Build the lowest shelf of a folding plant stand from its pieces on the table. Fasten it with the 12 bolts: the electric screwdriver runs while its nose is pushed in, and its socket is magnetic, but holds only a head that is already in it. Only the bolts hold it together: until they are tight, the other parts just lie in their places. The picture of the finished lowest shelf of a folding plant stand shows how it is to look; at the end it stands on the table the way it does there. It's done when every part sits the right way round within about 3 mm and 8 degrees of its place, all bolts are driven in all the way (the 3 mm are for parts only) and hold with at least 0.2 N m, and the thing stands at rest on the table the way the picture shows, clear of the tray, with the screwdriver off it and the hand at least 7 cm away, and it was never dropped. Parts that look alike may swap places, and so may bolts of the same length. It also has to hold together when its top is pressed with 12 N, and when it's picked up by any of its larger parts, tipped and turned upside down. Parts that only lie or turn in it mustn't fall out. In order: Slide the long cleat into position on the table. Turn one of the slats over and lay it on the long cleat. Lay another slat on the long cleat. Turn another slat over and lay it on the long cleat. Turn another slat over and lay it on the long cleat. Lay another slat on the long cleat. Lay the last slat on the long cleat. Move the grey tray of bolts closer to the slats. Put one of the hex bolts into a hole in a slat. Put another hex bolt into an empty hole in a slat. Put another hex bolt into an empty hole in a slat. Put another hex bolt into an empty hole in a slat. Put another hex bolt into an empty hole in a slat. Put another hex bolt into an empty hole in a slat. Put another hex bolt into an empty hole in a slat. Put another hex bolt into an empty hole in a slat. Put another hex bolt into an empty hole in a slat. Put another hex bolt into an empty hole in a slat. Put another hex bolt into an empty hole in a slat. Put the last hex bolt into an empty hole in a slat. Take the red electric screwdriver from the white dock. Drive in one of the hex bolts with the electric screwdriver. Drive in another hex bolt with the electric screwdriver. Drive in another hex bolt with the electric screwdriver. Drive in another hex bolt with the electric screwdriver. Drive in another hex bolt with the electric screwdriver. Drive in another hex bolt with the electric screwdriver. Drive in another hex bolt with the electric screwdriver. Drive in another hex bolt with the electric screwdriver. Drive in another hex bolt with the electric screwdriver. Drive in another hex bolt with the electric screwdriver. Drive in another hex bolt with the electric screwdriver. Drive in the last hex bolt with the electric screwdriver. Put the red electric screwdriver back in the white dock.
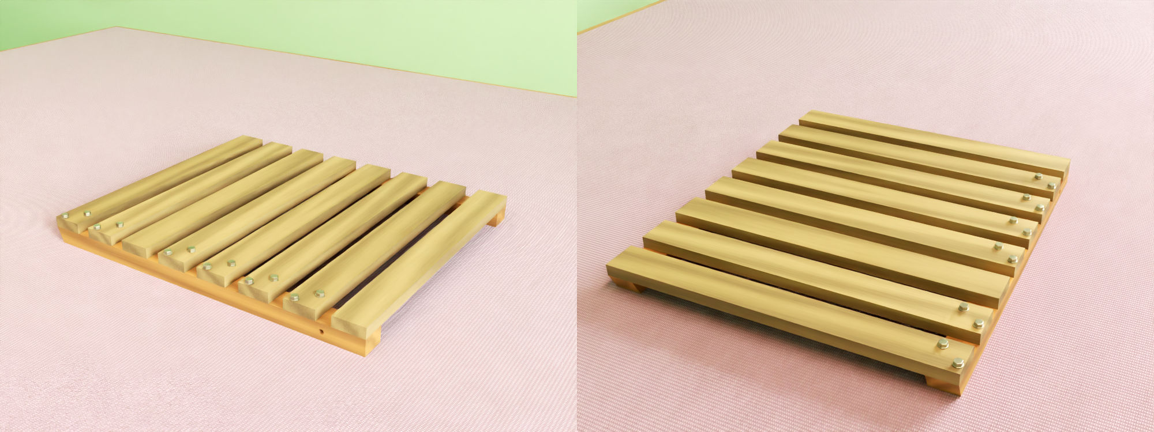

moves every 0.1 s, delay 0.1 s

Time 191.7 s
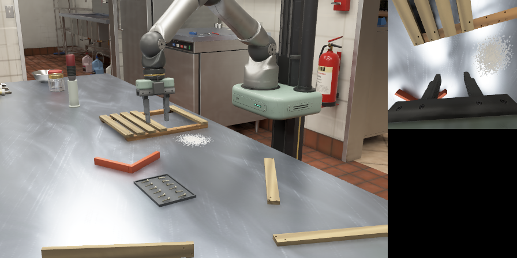C517 R476595574509599486595496531048e512496648

R547504475494508498500
R548505474494508498500
R549505474493508498500
R547505475493509498500
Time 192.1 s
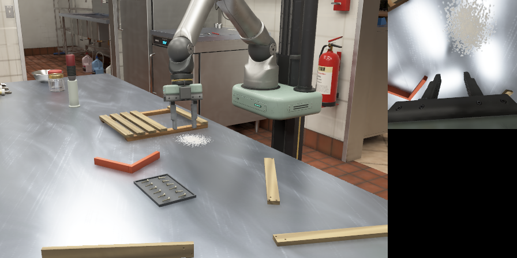C517 R498597562509596475598496520048e520492645

R546504475493509499500
R547504475493508499500
R548503475494508499500
R548502476494508500500
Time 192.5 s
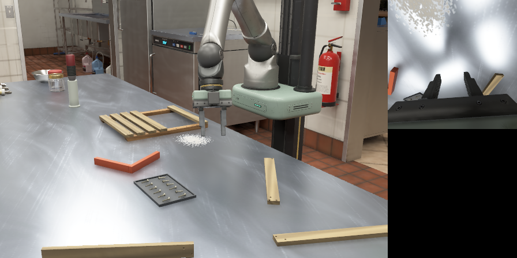C517 R519599550507593464600495507048e530489640

R549502475493508500500
R547504475493508500500
R545505475494508500500
R542504476494507500500
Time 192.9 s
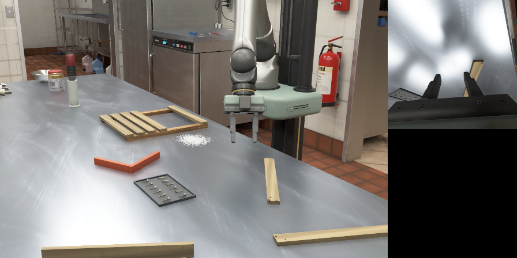C517 R540601538502589455600495495048e546489633

R535502480495506501500
R525503487496504501500
R516503493497502500500
R505502497499501500500
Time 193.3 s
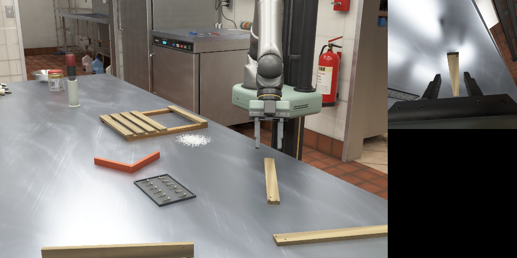C517 R554602530497586449599495487048e561491627

R501500499
hold
hold
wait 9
R499503498
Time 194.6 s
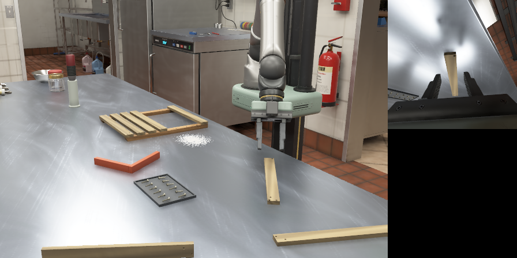C517 R555602530497586448599495487048e563491627

R498510494
R498516493
R499519496
R499516499
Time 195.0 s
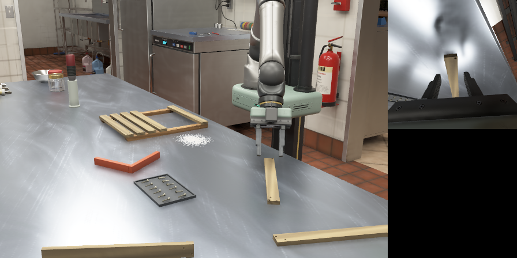C517 R554607528497586448599495487048e562495624

R499512501
R500507501
hold
R500501500
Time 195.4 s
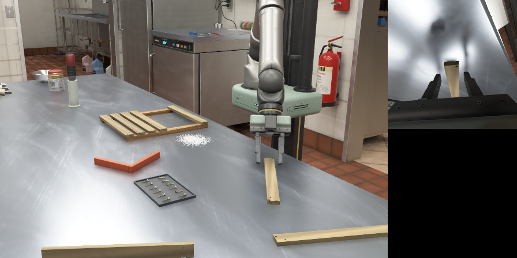C517 R554612528497586448599495487048e562498622

hold
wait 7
R500500500500500500460
R500500500500500500460
R500500500500500500467
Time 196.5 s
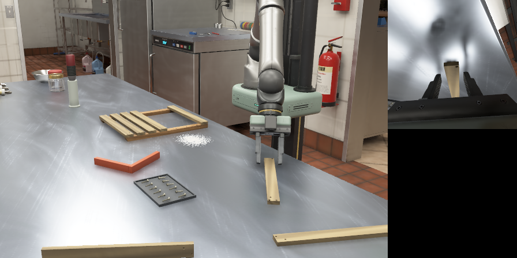C517 R554612528497586448599495487033e562498622

hold
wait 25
R500497500
R500489499500501500500
R498479501501502500500
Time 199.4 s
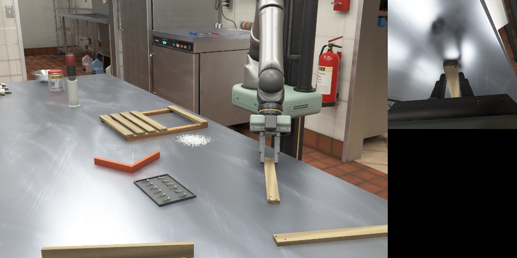C517 R554611528497586449599495486026e562498622

R495471506505506499500
R492466511509510498500
R491466513511512497500
R490469514512513496500
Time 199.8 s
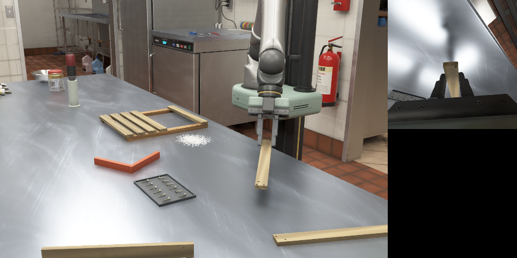C517 R552598531494590457597495475026e565492626

R489471514512513496500
R488473514512514496500
R489475515512514495500
R490477515511513494500
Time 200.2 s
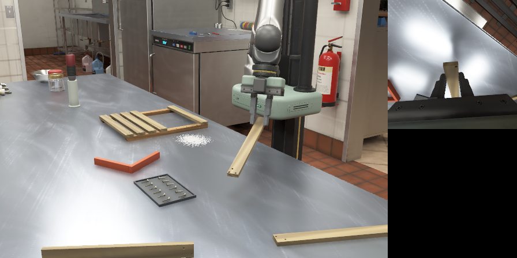C517 R547585537493597476589495455026e566488629

R489478514510513494500
R489479514510513493500
R490479514510513492500
R489479515510514492500
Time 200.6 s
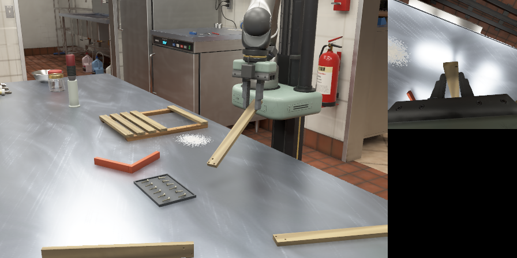C517 R543575543500600492578495437026e562489629

R489480515510513492500
R489481514509513491500
R490482513508513491500
R490483514508513491500
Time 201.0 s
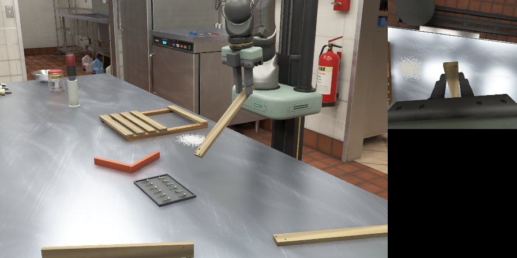C517 R538565548513599505562496422026e556490628

R490484514507513490500
R489484514507513489500
R489484515506513489500
R490486514506514489500
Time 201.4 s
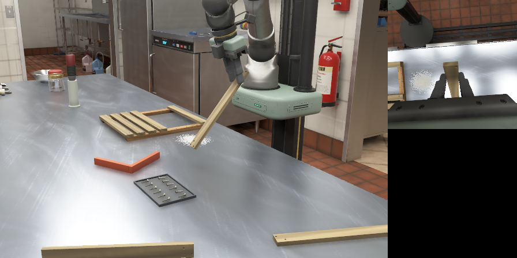C517 R533558554530595512545497411026e549492629

R490486513505514488500e485501503
R489487512504513488500
R489488513504513488500
R490489514503513488500
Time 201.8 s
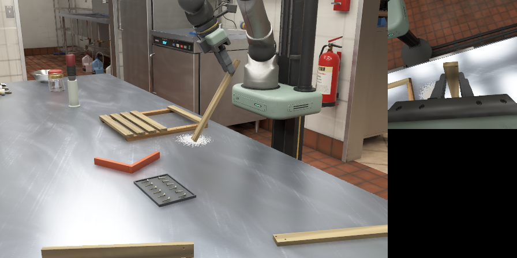C517 R527551559549587510524498403026e542492631

R490490513502513488500
R489491513502513488500
R489494512502513488500
R490496513501513488500
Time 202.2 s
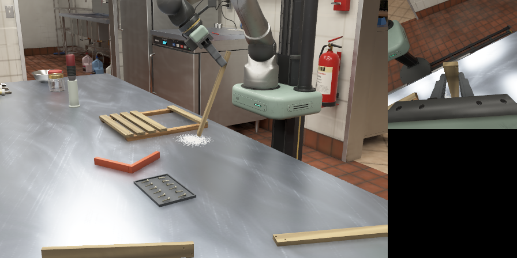C517 R522547564565576502504499400026e535490636

R490498513500514487500
R489500512499514487500
R489504512499513488500
R490507512499512489500
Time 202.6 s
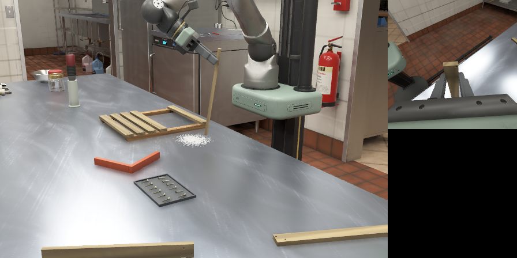C517 R516546569578562486483500402026e529488642

R492510510499510491500
R494511507499507494500
R497512504499503497500
R499512502500501499500
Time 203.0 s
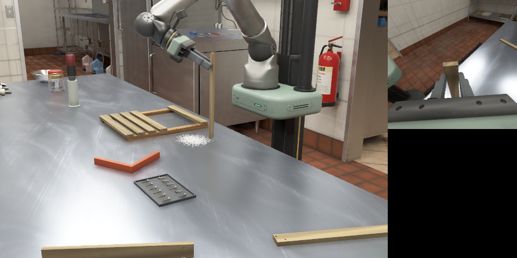C517 R512550573582552475470501405026e525487646

hold
R500502500
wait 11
R500501500
R500503501
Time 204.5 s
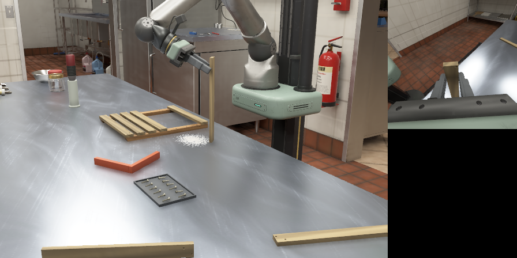C517 R512553574582551475470501405026e524488646

R500504501
R500503500
R500502500
hold
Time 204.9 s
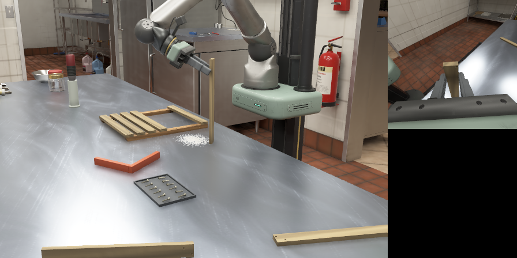C517 R512554574582551474470501405026e524488645

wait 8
R500501500500500500518
hold
hold
hold
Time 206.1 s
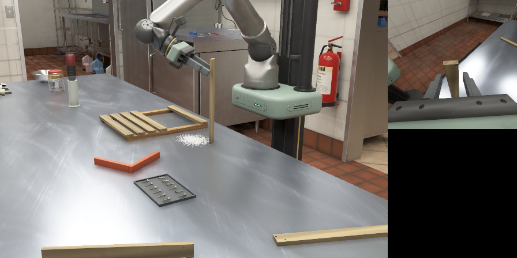C517 R512554574582551474470501405044e524488645

hold
R500500500500500502500
R500500500502500506500
R500500500503500511500
R500500500504500515500
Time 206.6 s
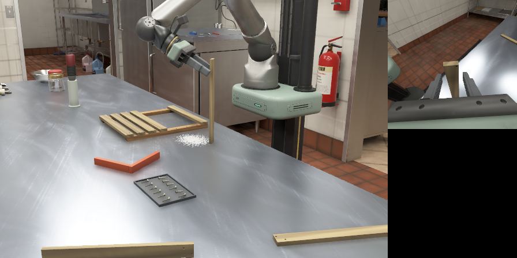C517 R512555574579557475469501405044e525487646

R501501500504500516500
R501501500505500517500
R500501500505500518500
R500500500505500518500
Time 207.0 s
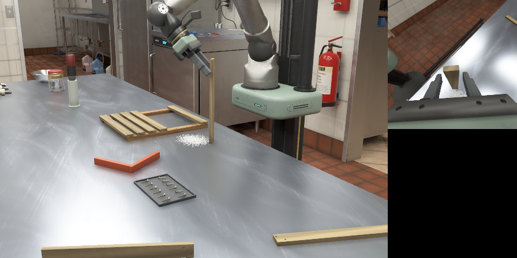C517 R513555574562576480469500405044e533481647

R499500500505500518500
R499500500505500518500
R500500500505500517500
R500499500504500517500
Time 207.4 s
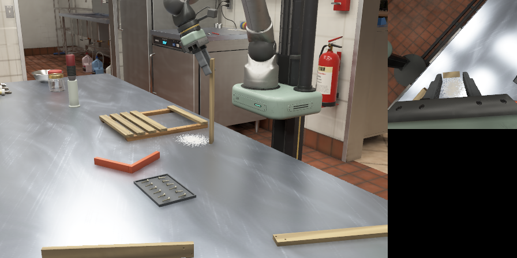C517 R513556574539591486469499405044e543476649

R500500501504500518500
R500500501505500518500
R499499500505500517500e523496499
R499499500505500517500
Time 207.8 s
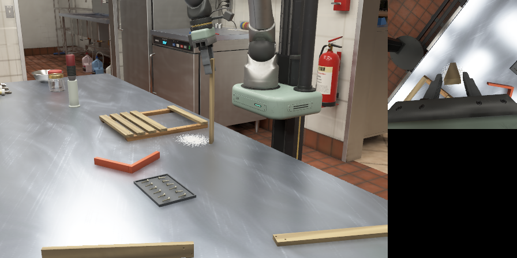C517 R513556574513599492470497405044e552472650

R500500500505500518500
R500500500505500518500
R500499500505500517500
R500498499505500517500
